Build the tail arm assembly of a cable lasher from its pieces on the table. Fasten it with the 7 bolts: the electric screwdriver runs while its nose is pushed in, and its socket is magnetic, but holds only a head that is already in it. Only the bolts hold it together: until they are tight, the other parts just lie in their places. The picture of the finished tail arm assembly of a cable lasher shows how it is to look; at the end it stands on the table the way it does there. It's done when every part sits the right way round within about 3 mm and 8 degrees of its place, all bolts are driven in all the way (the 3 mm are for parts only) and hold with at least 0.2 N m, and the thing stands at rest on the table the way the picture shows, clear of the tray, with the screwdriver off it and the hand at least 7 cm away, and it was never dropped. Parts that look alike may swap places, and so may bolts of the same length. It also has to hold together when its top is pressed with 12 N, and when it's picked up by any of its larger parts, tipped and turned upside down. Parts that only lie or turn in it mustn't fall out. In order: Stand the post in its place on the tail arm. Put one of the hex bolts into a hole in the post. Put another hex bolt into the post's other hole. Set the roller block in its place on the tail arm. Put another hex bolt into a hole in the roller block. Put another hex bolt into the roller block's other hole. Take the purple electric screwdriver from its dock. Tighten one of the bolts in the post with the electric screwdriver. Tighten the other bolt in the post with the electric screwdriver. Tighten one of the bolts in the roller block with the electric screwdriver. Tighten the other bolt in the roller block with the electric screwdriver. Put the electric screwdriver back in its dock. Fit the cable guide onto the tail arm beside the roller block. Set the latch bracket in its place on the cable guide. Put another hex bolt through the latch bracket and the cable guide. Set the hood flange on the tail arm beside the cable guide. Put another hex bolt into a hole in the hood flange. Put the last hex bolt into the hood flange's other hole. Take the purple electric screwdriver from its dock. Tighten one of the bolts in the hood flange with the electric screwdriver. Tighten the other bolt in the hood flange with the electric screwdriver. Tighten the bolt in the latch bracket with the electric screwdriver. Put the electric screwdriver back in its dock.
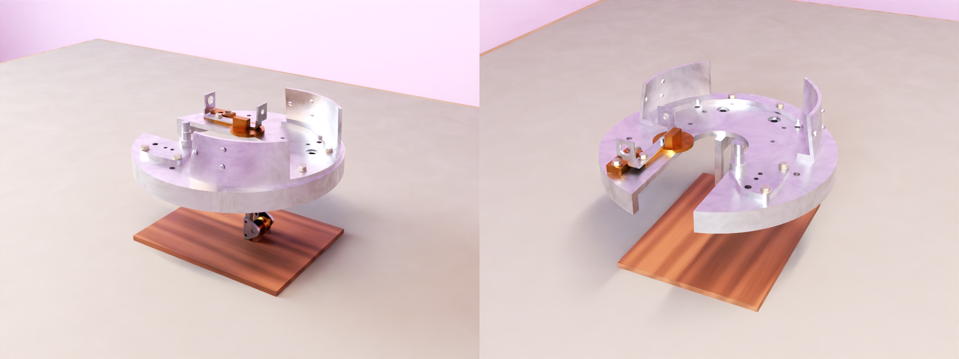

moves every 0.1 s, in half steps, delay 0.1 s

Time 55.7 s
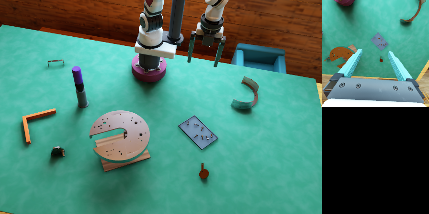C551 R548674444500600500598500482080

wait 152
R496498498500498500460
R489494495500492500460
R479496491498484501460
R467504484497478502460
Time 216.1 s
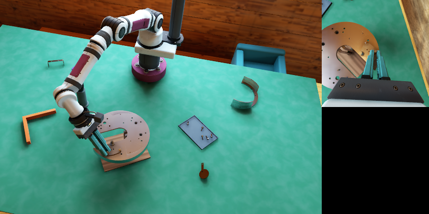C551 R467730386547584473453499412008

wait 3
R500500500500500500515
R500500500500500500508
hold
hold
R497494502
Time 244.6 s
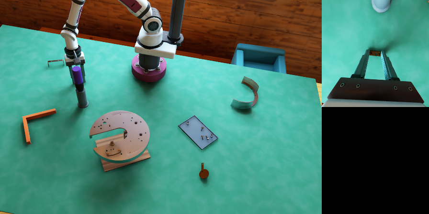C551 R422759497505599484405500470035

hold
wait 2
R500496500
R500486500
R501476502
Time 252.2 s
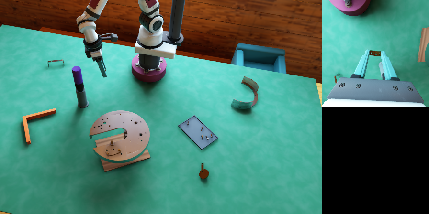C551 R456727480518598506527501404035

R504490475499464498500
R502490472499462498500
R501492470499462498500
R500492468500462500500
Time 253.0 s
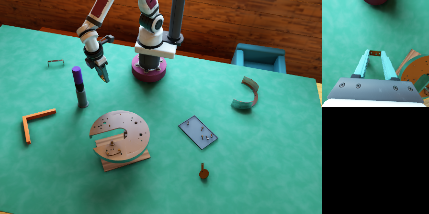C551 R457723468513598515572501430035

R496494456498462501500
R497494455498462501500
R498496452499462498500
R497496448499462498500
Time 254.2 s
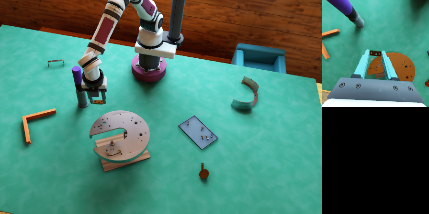C551 R457721432498598520599500512035

R500516428497466500500
R500526438497470500500
R503534453497478500500
R501534474
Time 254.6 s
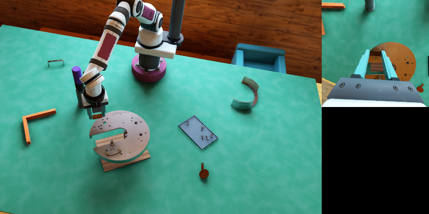C551 R457726418493598519594500535035

R499526491
R500514500500500500500
R500504500
hold
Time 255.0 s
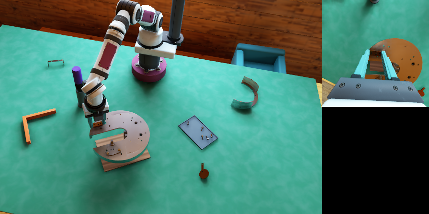C551 R457730416493598518593500537035

hold
hold
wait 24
R500500500502500499500
hold
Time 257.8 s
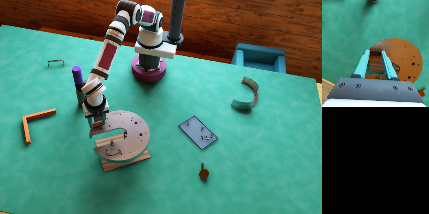C551 R457730416493598519593500537035

R500502500500498500500
R500504500
R500508500
R500508500
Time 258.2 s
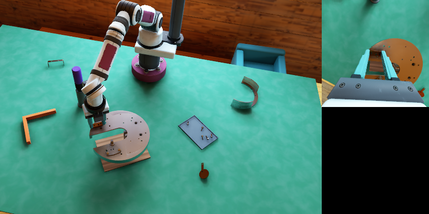C551 R457731416493598519593500538035

R500506500
R500504500
R500504500
hold
R500504500
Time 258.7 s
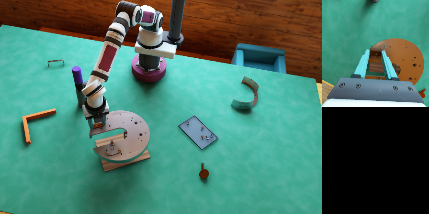C551 R457732416493598519593500538035

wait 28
R500504500500500500515
R500504500500500500507
hold
hold
hold
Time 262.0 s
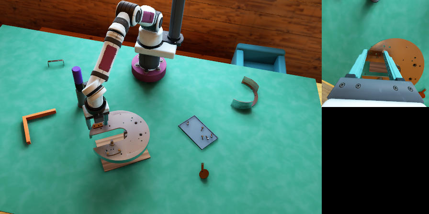C551 R457732416492598519593500538043

hold
R502498499
R502486496
R501470494
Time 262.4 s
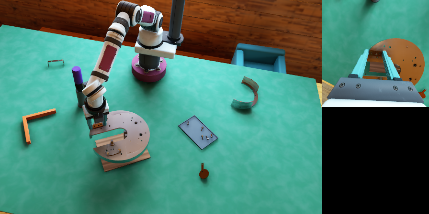C551 R457732416493598519593500538042

R503460493
R503464493
R502480496
hold
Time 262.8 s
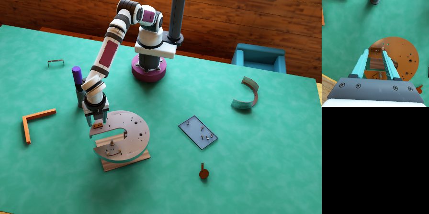C551 R458724414493598519593500538042

hold
hold
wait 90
R503494500502500499474
R513482501503502498500
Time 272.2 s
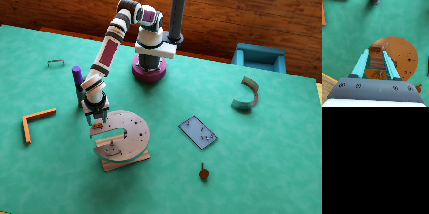C551 R458724414493598519593499538042

R530476503506504498500
R553478509509508496500
R575486513515510494500
R592498518520514493500
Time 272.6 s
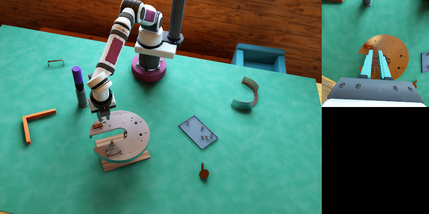C551 R469719416497597526594495533016

R602508523523516494500
R606514525525516494500
R606518525525518494500
R603524524527518496500
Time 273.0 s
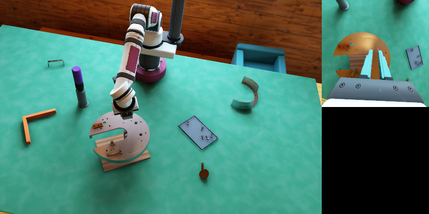C551 R488721420502592540597488522016

R602528523528518497500
R601530524527518500500
R601534524527518500500
R600538522528520502500
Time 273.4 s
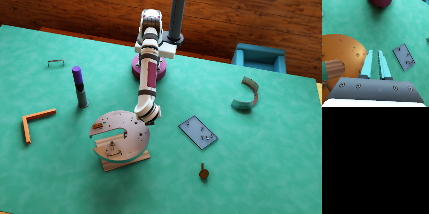C551 R512728426509581558599486505016

R596542520528518505500
R593546520526518506500
R590548519525518507500
R587552519523516508500
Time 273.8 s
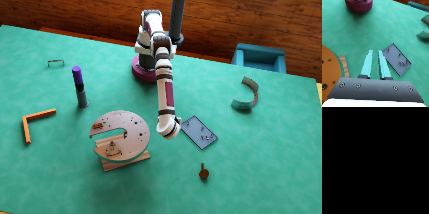C551 R531738430513569572599492490016

R579556517520514508500
R561556513516512506500
R541548510511510502500
R524538503506506501500
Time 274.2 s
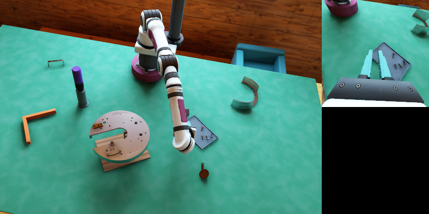C551 R543748433515560578598498482016

R513526498
R505514497
hold
hold
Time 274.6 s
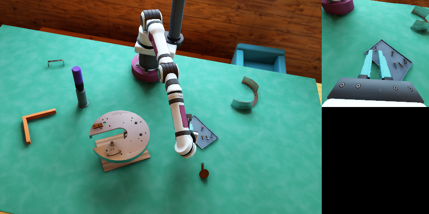C551 R546752433516559579598499481016

hold
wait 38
R501502504
R502512516501504502500
R506520525501506502500
